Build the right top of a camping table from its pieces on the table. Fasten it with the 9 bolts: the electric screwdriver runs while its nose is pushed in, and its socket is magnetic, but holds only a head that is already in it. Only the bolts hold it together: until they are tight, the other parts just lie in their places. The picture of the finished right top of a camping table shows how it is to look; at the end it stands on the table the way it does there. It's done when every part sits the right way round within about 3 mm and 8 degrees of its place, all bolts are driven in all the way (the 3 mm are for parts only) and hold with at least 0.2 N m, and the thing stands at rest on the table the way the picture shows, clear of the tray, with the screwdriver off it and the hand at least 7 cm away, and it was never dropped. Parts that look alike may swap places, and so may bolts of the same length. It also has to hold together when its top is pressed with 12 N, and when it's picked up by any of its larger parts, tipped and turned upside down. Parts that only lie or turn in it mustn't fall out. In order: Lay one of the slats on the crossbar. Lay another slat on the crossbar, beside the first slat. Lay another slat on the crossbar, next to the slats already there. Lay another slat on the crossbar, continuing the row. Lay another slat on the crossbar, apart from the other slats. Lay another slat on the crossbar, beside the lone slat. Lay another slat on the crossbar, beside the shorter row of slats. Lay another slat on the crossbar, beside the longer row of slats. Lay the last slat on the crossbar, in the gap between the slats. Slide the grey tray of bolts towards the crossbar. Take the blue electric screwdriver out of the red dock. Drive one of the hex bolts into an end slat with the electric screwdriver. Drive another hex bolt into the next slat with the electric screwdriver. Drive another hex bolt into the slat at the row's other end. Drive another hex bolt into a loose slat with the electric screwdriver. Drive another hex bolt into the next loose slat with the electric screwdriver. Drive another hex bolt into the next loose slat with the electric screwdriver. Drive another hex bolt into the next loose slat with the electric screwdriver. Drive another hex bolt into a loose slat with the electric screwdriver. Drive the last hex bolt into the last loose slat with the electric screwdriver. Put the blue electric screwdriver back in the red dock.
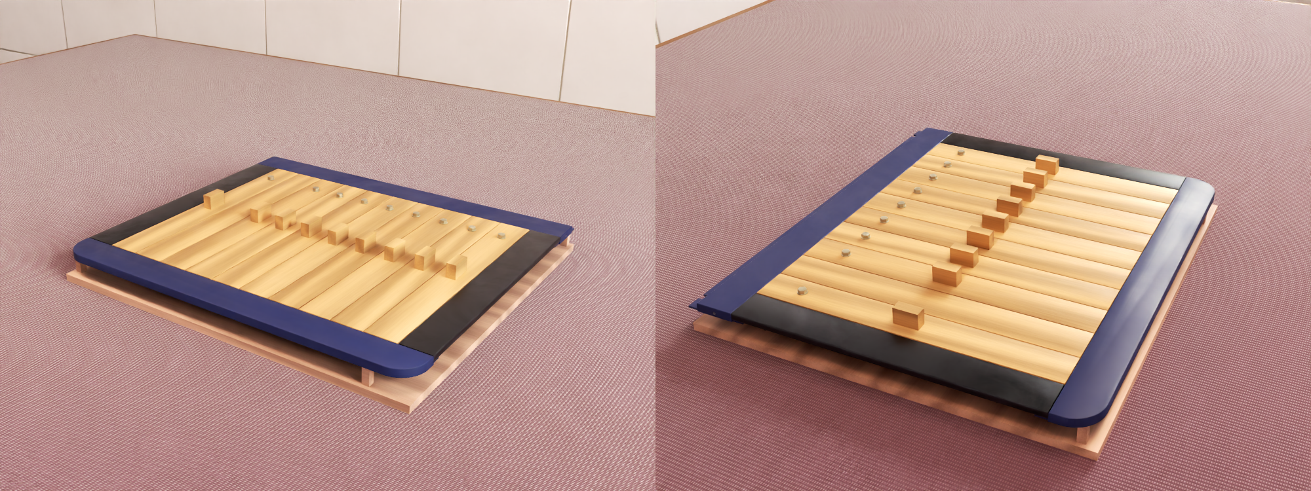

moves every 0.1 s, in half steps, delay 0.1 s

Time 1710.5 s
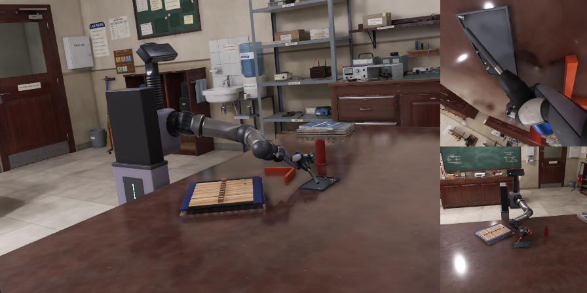C512 R576608685597477503521594526000t513541602i517549603m503535603r490545601e521592755

hold
Rm501499499
Rm501498499
Rt499508497m500497499
Rm500495498
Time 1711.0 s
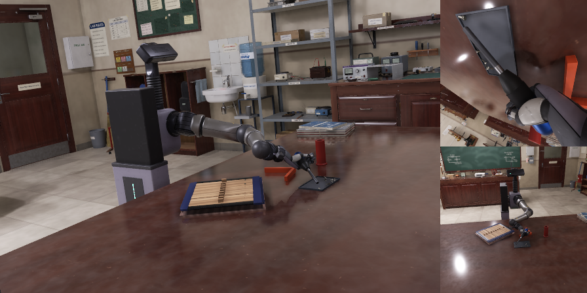C512 R576608685597477503521594526000t513541602i517549603m504536603r490545601e521592755

Rm500496498
Ri500493498m500499499
Rt499509496m500498498
Rm500498499
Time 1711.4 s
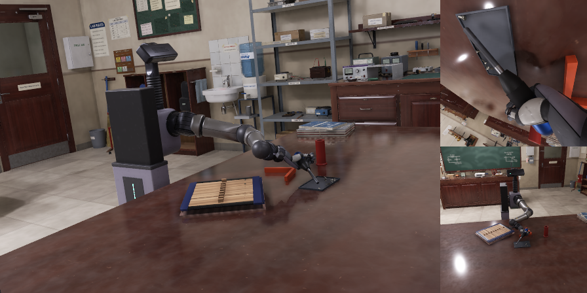C512 R576608685597477503521594526000t513541602i518549603m504535603r490545601e521592755

Rm500499500
Rt499508497
hold
Rm501499500
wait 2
Rm500496498
Rm500495497
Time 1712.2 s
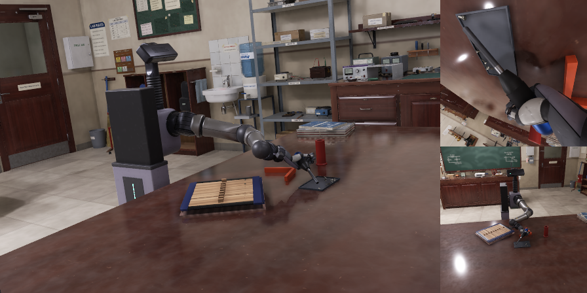C512 R576608685597477503521594526000t513541602i518549603m504536604r490545601e521592755

Rm500497498
Rm500499499
Rm500497498
Rm501500500
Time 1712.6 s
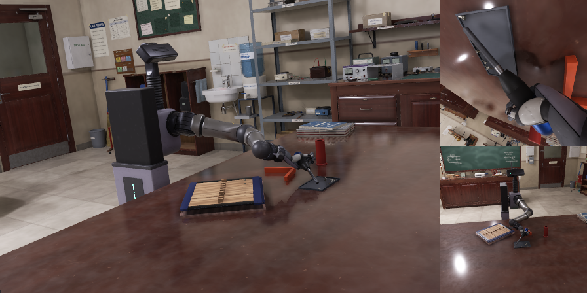C512 R576608685597477503521594526000t513541602i518549603m503535603r490545601e521592755

Rm501501501
Rm500500501
Rm500496498
hold
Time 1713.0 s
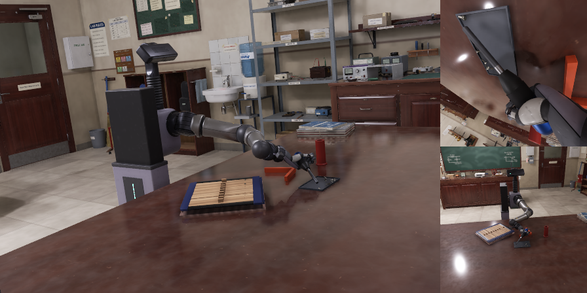C512 R576608685597477503521594526000t513541602i518549603m504536604r490545601e521592755

Rm501498499
Rm501500500
hold
Rm500496498
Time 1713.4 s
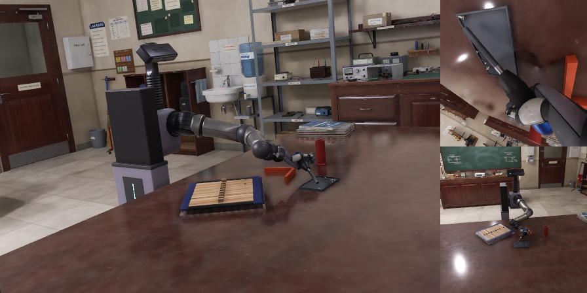C512 R576608685597477503521594526000t513541602i518549603m504536603r490545601e521592755

Rm500495497
Rm500497498
Rm500499499
Rm500497498
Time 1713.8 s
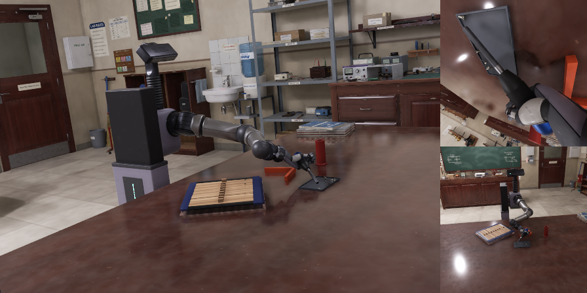C512 R576608685597477503521594526000t513541602i518549603m504535603r490545601e521592755

Rm500500501
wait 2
Rm501499499
Rm501498499
hold
Rm500496498
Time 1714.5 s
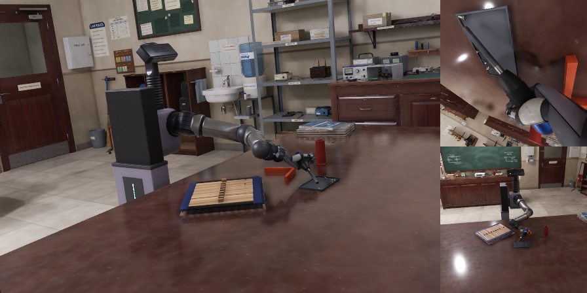C512 R576608685597477503521594526000t513541602i518549603m504536603r490545601e521592755

hold
hold
Rm501501500
hold
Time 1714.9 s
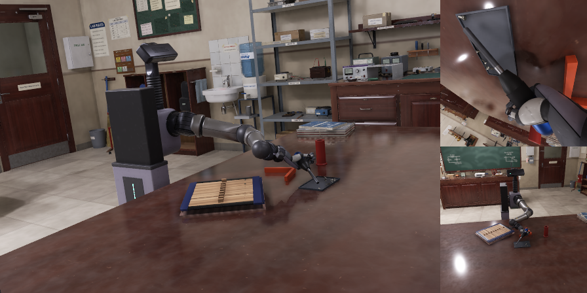C512 R576608685597477503521594526000t513541602i518549603m503535603r490545601e521592755

Rm501500500
Rm500496498
Rm500495497
Rm500496498
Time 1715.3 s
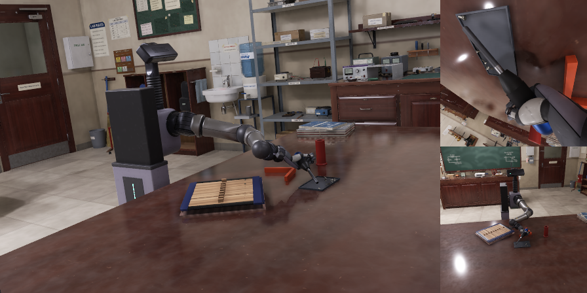C512 R576608685597477503521594526000t513541602i518549603m503536603r490545601e521592755

Rm500499500
Rm500497499
Rm501501501
hold
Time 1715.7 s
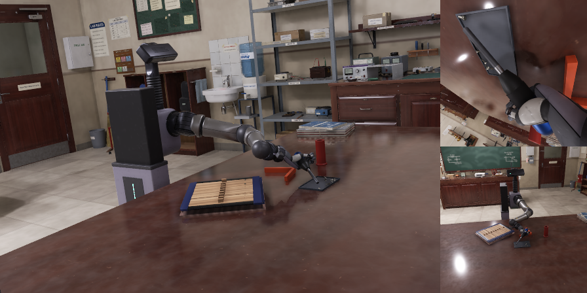C512 R576608685597477503521594526000t513541602i518549603m503536603r490545601e521592755

Rm501500500
Rm500496498
Rm500495497
Rm500497498
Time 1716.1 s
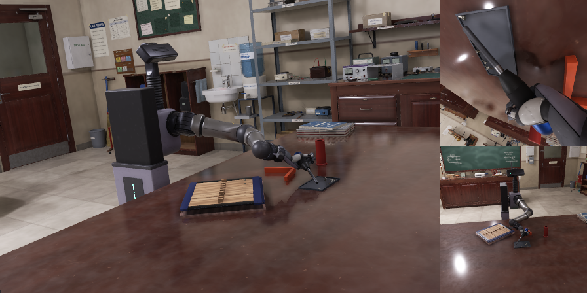C512 R576608685597477503521594526000t513541602i518549603m503536603r490545601e521592755

Rm501500500
Rm500498499
Rm500499500
Rm500497498
Rm501498499
Rm501499500
hold
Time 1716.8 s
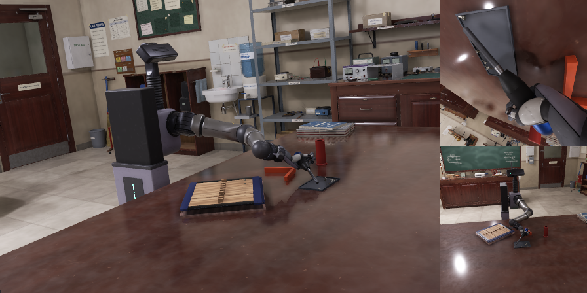C512 R576608685597477503521594526000t513541602i518549603m503536603r490545601e521592755

Rm500496498
hold
Rm500497498
Rm501501500
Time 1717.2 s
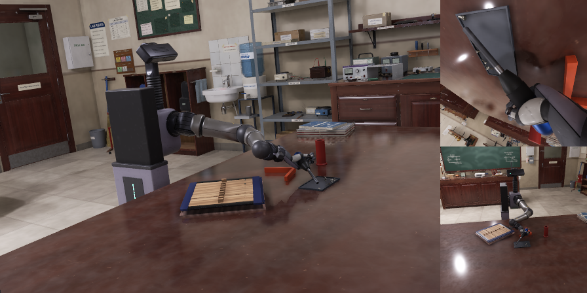C512 R576608685597477503521594526000t513541602i518549603m503536603r490545601e521592755

Rm501501501
hold
Rm500496498
Rm500495497
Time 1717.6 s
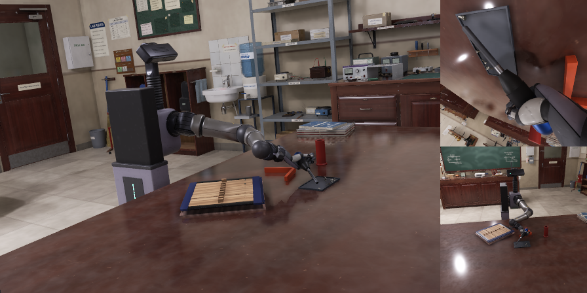C512 R576608685597477503521594526000t513541602i518549603m504537604r490545601e521592755

Rm500496498
Rm501500500
Rm501501501
hold
